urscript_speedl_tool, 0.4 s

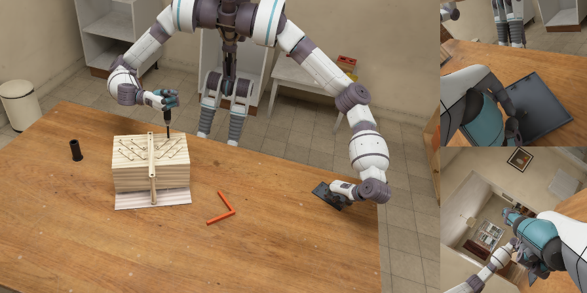R -79 784 1199, 95 -5 31, 31 -3 -95, 0, tips 84 118 99, 32 46 76, 7 44 71. L 595 1122 970, 5 99 10, 70 4 -71, 0, tips 24 -46 133, 27 -71 136, 9 -54 93. Base. Camera 1150, 6 65 75, 100 -8 0

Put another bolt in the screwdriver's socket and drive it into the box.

speedl(in_tool([0.000, 0.000, 0.000, 0.00, 0.00, 0.00]), a=5) # right
rq_move(255) # right
set_thumb([0.000, 0.000, 0.000]) # right
set_index([0.000, 0.000, 0.000]) # right
set_middle([0.000, 0.000, 0.000]) # right
speedl(in_tool([0.010, -0.010, 0.013, 0.03, -0.01, -0.28]), a=5) # left
rq_move(254) # left
set_thumb([0.000, 0.000, 0.000]) # left
set_index([0.000, 0.000, 0.000]) # left
set_middle([0.000, 0.000, 0.000]) # left
set_base([0.000, 0.000, 0.000])
